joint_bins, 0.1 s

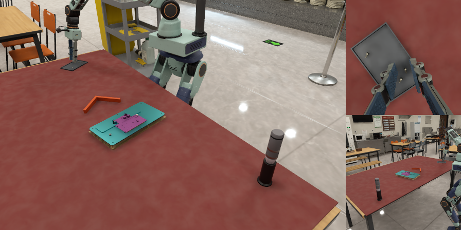R joints 40 57 -30 82 49 46 93, 391 -505 41, 21 -4 -98, -6 -100 3, 28. Torso joints 331. Base. Camera 1185 1017 671, -63 -54 -56, -65 76 -1

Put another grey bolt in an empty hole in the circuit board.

129 129 129 128 128 128 126 24 128 128 128 128
